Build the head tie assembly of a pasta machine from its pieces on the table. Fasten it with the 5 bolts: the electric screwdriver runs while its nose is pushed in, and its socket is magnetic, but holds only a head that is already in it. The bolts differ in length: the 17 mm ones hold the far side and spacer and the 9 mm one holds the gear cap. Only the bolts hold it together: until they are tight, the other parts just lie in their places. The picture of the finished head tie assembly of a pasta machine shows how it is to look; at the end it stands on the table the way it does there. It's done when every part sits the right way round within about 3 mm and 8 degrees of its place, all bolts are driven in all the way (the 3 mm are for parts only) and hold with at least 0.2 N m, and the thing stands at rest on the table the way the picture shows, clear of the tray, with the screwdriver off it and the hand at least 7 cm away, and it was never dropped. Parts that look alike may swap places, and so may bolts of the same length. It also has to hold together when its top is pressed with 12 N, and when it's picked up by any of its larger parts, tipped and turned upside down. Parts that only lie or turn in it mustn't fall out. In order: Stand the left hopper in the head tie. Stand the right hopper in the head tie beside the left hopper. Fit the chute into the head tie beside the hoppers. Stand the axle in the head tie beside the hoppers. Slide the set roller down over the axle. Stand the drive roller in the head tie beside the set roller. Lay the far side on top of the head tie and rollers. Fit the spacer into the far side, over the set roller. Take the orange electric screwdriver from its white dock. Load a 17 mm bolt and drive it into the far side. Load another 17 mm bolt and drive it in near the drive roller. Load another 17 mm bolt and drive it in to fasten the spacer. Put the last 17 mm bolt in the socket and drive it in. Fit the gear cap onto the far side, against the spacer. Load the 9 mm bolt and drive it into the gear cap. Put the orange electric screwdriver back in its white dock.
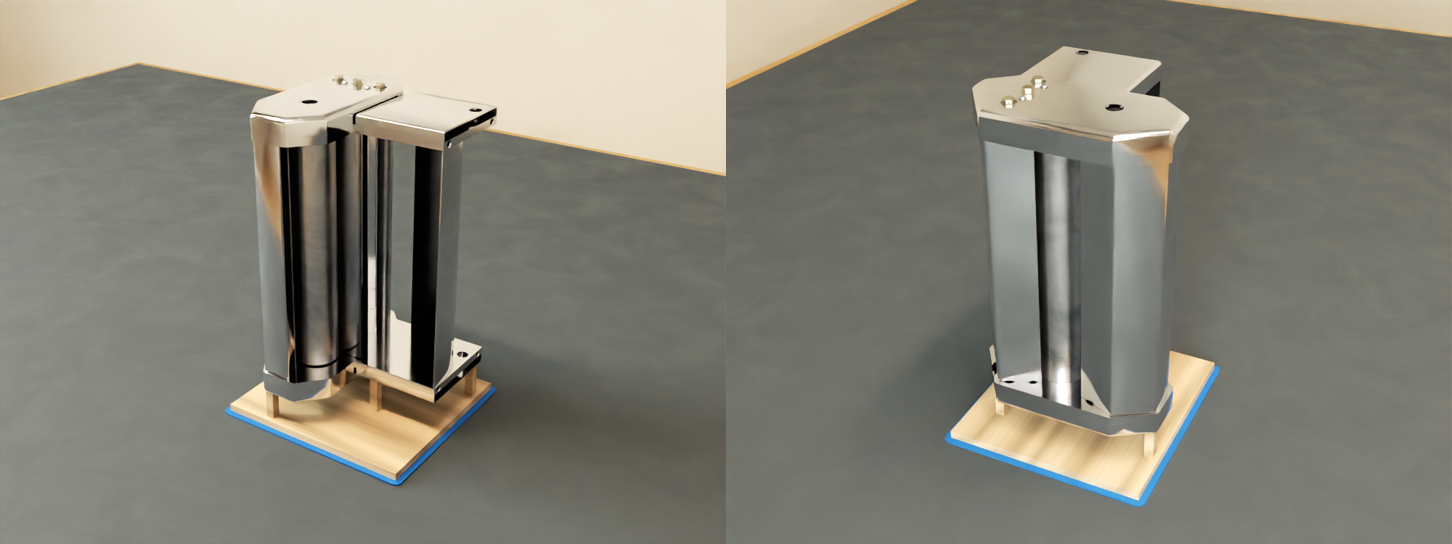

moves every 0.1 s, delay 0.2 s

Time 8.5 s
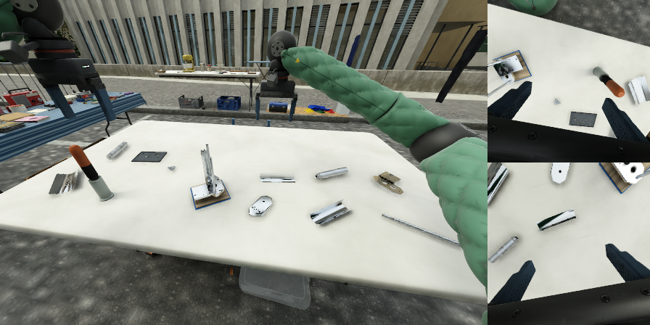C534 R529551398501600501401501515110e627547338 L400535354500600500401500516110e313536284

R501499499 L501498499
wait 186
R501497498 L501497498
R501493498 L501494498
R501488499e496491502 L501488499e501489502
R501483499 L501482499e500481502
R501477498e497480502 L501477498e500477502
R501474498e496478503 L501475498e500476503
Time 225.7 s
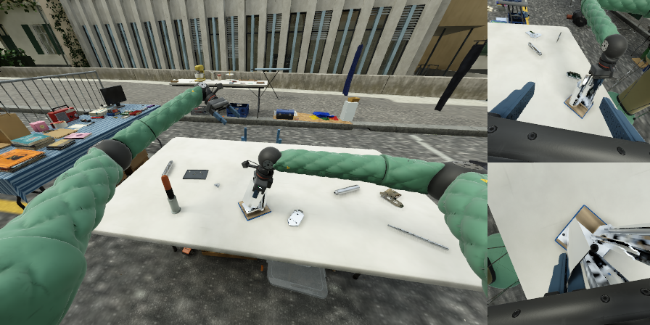C534 R512633379479597508524497597002e640570326 L487568444572550452444501417102e389569362

R502501499
R503501498
hold
R503501498
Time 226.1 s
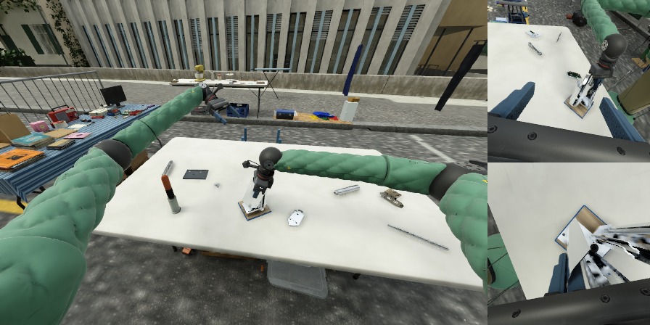C534 R513633379478597508524497597002e641570326 L487568444572550452444501417102e389569362

R503501498
R504501499
hold
R503501498
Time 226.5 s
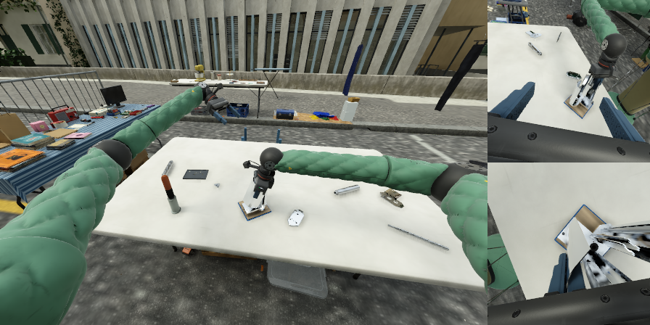C534 R513633378478597509524497597002e642570325 L487568444572550452444501417102e389569362

hold
R503501499
R503501500
R503501500
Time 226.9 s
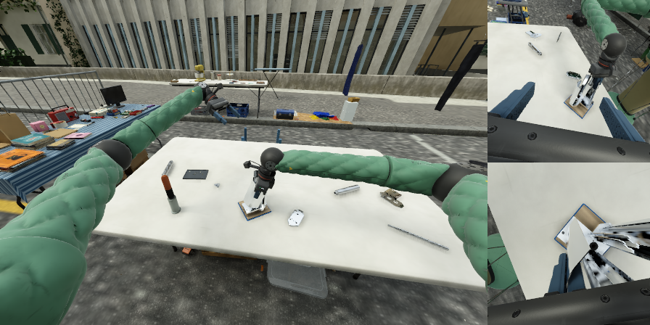C534 R514633378478597509524497597002e642570325 L487568444572550452444501417102e389569362

hold
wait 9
R500499496
R498496493
R497495494
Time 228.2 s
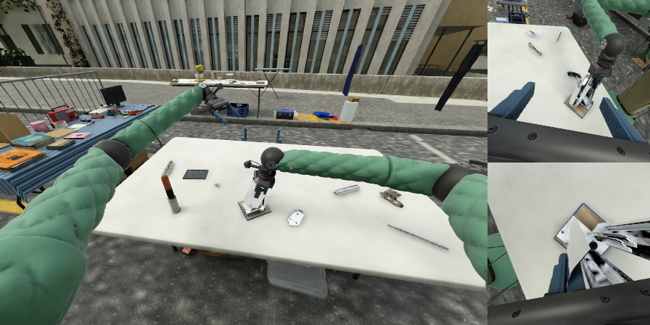C534 R514633379478597508524497597002e642570325 L487568444572550452444501417102e389569362

R497495498
R497497500
R497498501
R498498500
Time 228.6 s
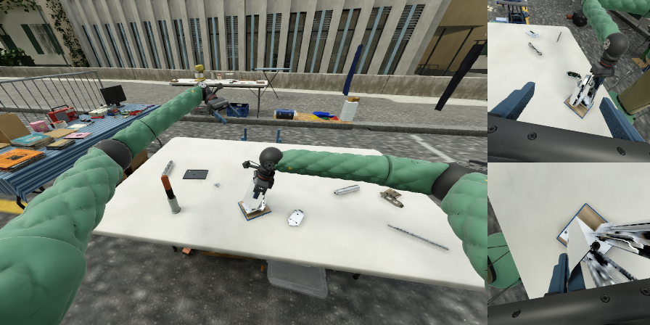C534 R513632377479597508524497597002e641569325 L487568444572550452444501417102e388569362

hold
hold
hold
hold
hold
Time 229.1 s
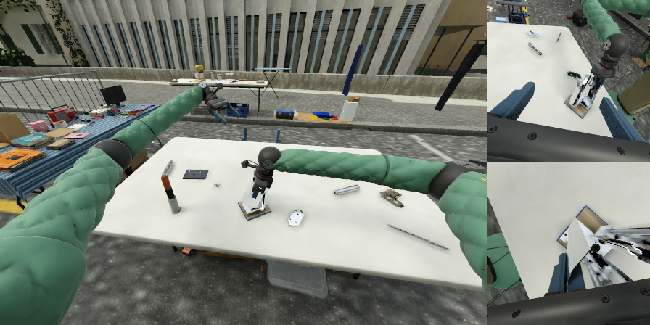C534 R512632377479597508524497597002e640569326 L487568444572550452444501417102e388569362

hold
R500499499
R500500499
R501500499
R501500498
R501501498
R501501499
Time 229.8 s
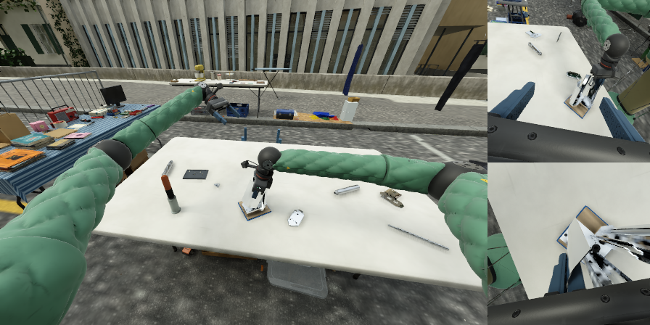C534 R512633377479597508524497597002e640570326 L487568444572550452444501417102e388569362

R501501500
hold
R501499499
L501499498
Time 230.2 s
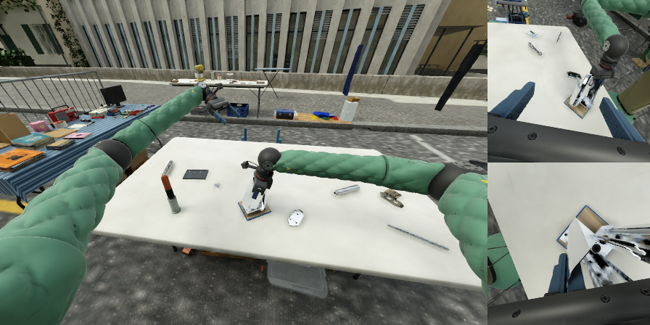C534 R512633378479597508524497597002e640570326 L487568444572550452444501417102e388569362

hold
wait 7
R500500499
R500501499
hold
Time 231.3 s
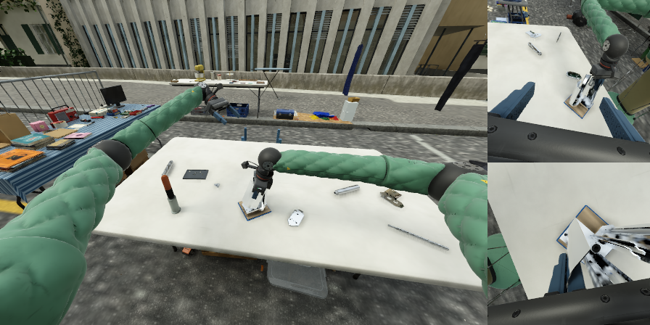C534 R512633377479597508524497597002e640570326 L487568444572550452444501417102e388570362

R501502499
R502502498
hold
R502502498
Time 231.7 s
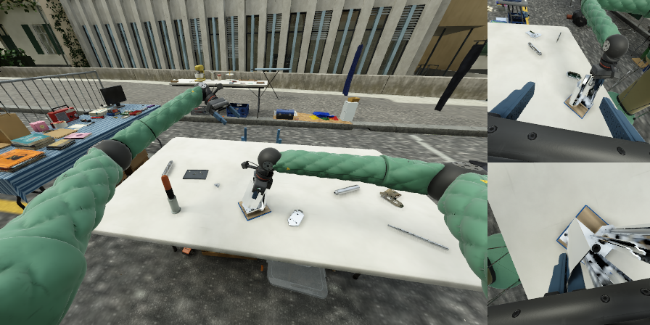C534 R512633378479597508524497597002e640570326 L487568444572550452444501417102e388570362

R502502498
R503502497
hold
R503502497
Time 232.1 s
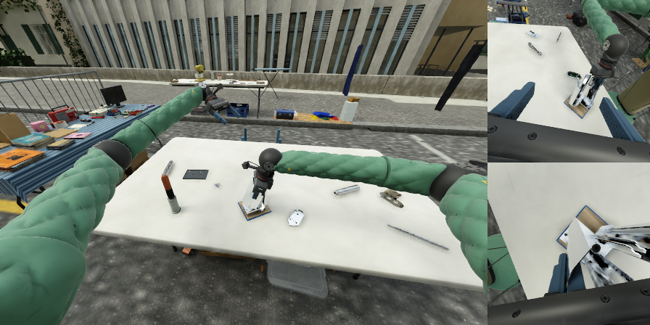C534 R512633377478597509524497597002e641570326 L487568444572550452444501417102e389570362

hold
R503501497
R503501497
R503501498
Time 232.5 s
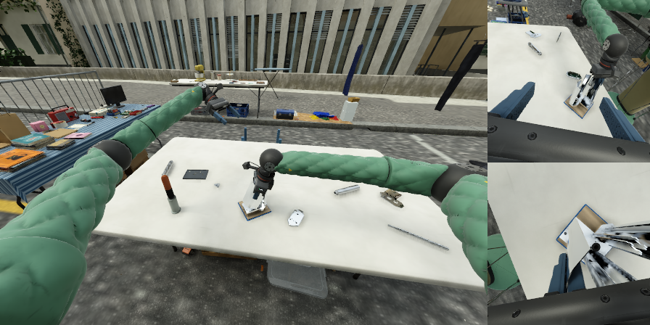C534 R513634377478597509524496597002e642570325 L487568444572550452444501417102e388570362

R503500498
R504500498
R504500499
hold
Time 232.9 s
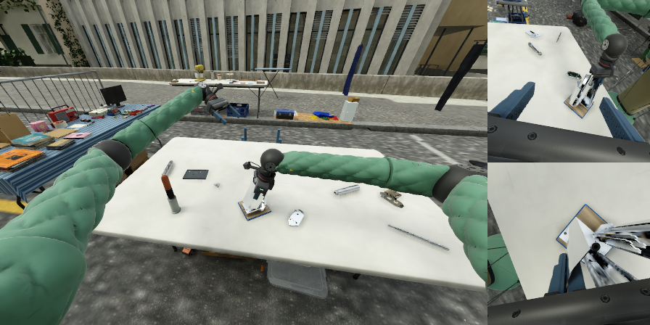C534 R513634377477597509524496597002e642571324 L487568444572550452444501417102e388570362

hold
hold
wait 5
R501500499499500497500
R498501500498500493500
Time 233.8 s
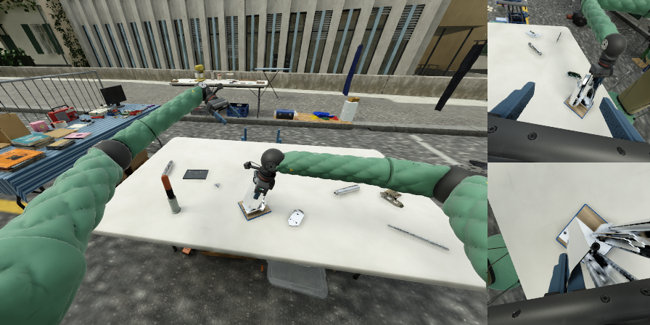C534 R513634377477597509524497597002e643571324 L487568444572550452444501417102e388569362

R495501501497501491500
R495500501497501492500
R496499501498499493500
R497499499498497495500
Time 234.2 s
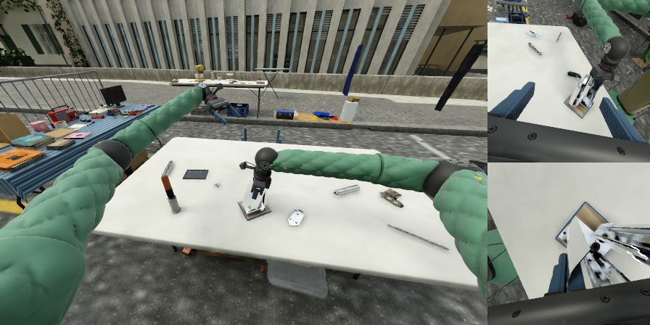C534 R512634378485599506524497597002e638569328 L487568444572550452444501417102e388570362

R497499499499496496500
R497499498499498497500
R498499499499502498500
R499499500499505499500
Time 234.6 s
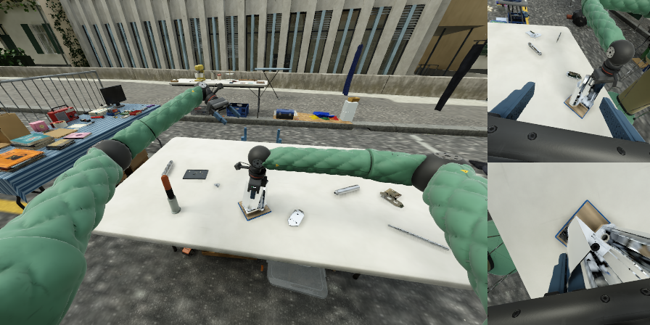C534 R510634378493600503521498598002e632566332 L487568444572550452444501417102e388569362

R499499500499505499500
R499499500499504499500
R498498500499501498500
R497499500499498497500
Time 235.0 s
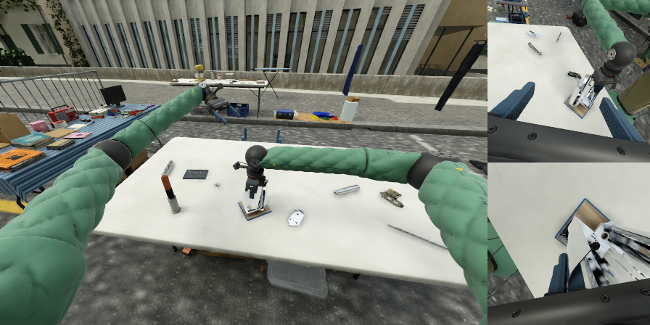C534 R509634379496600503527499596002e630566334 L487568444572550452444501417102e388569362

R496500500499496496500
R496501501498496496500
R496501501499498496500
R498502500500500498500
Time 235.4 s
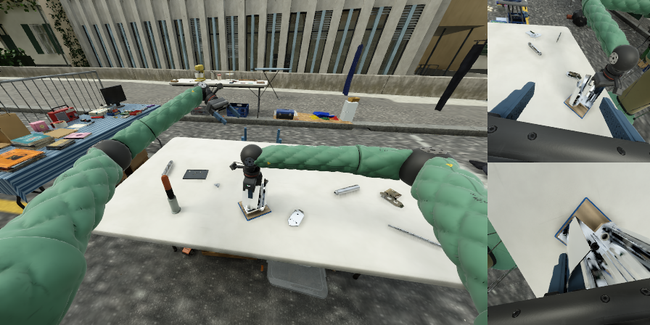C534 R508635379502600500524500597002e626564336 L487568444572550452444501417102e388570362

hold
R501501499500501502500
hold
hold
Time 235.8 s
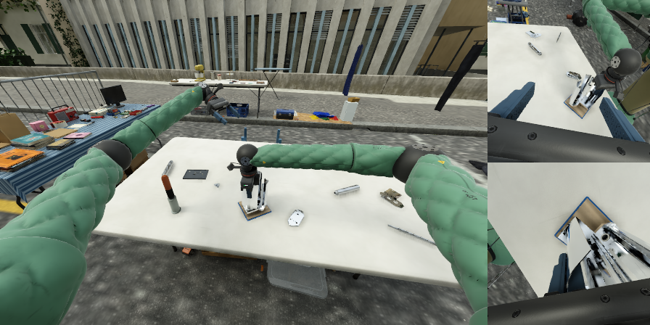C534 R507635380506600499523500597002e622563339 L487568444572550452444501417102e389570362

R500501499501500501500
hold
hold
hold
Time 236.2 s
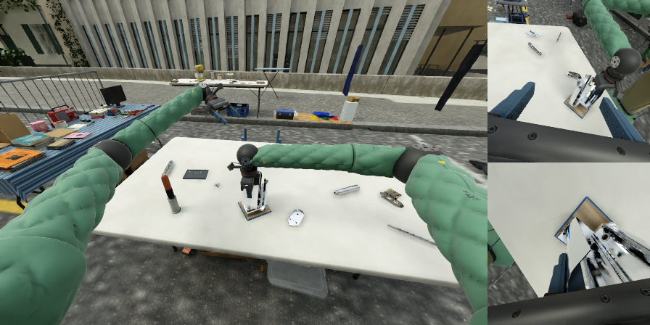C534 R507635380506600499524500597002e622563338 L487568444572550452444501417102e389570362

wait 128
L500502494501499501500
L497509486503496503500
L493517476505493505503
L489524468507490506500
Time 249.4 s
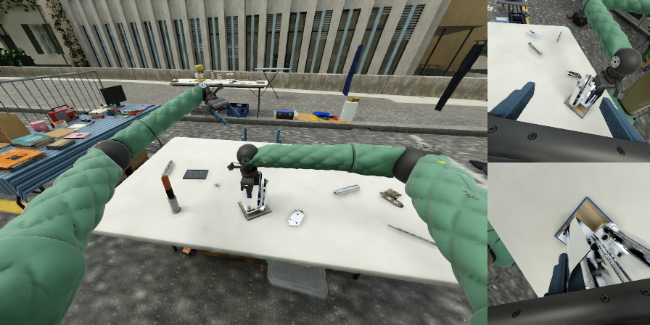C534 R507635380506600499524500597002e622563338 L487569443572551453445501417102e387570362

L487530464507488507496
L487531462508488507500
L487533461508487506495
L486531462508487505500
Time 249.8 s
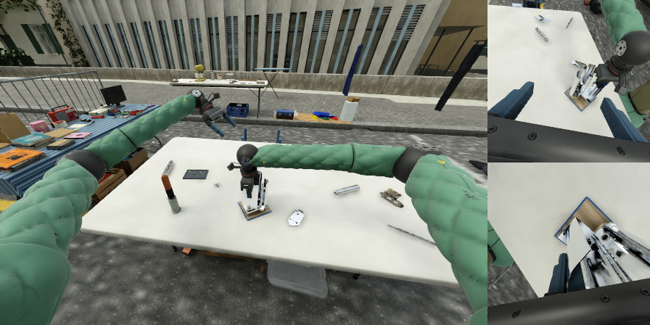C534 R507635380506600499524500597002e622563339 L483580431573561469457505410101e368575351

L486530462508486505500e460502464
L486531460509486504500
L486530460509487503496
L486531460508486502500
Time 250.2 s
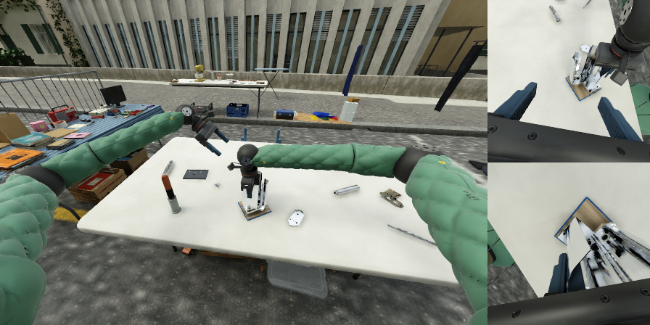C534 R507635380505600499524500597002e623564339 L477594414571570492476514404096e347577334

L486529461508486501500
L485529461509486501500
L486527462509486500500
L489528461509487499500
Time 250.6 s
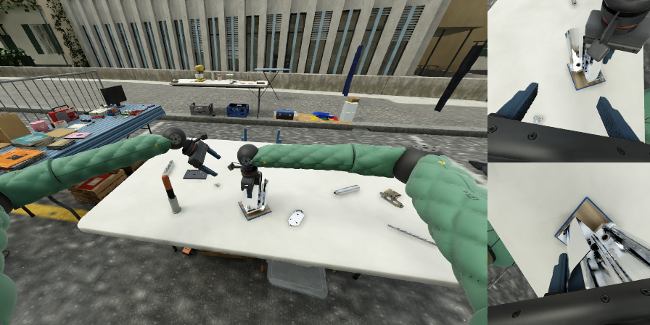C534 R507635380506600499524500597002e623564339 L470608398568571517496527404092e330576315

L497527462508488499503
L505527465507490499500
L515524470506493499500
L525520475503496499495e510522510
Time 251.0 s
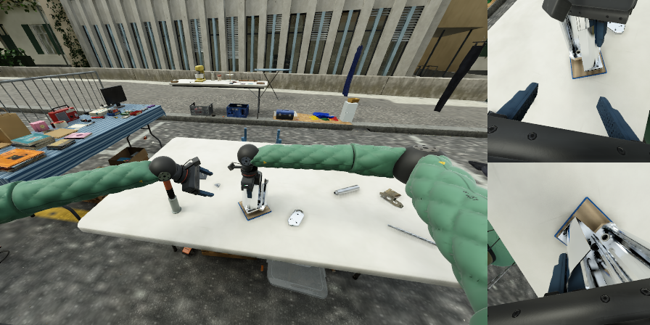C534 R508635381505600499524500597002e623564339 L466621382563566540515540409092e321576300

L534517480502498499500
L539514485
L539513487e526532529
L535513488
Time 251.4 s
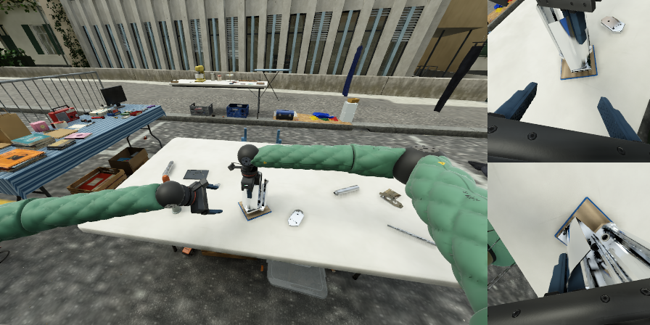C534 R507635381505600499524500597002e623564339 L476631371562562548523545413091e324586302

L529511489
L523508491
L516506493
L512504495
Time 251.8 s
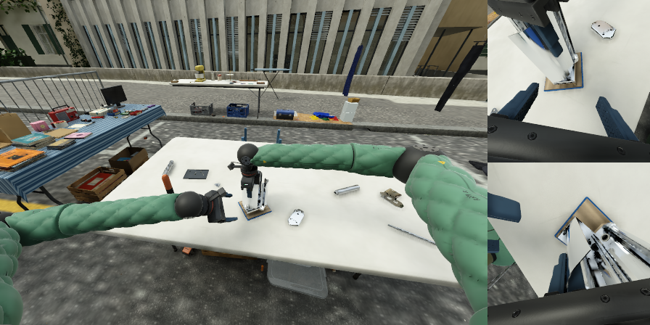C534 R507635381506600498524500597002e622564339 L491637365562562549523545414090e334599312

L509502496
L506500498
L503500498
hold
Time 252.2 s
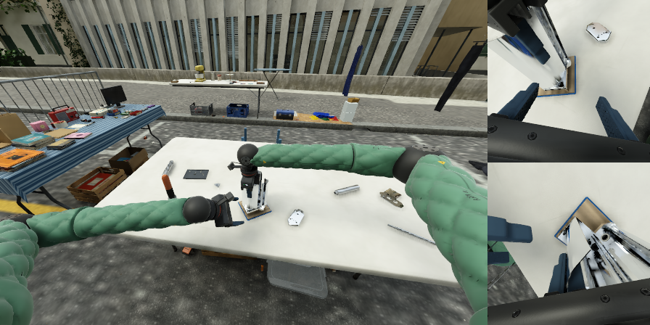C534 R507635381505600499524500597002e622564339 L496639363562562549523545414090e339604315

L501499499
hold
R501501499
hold
hold
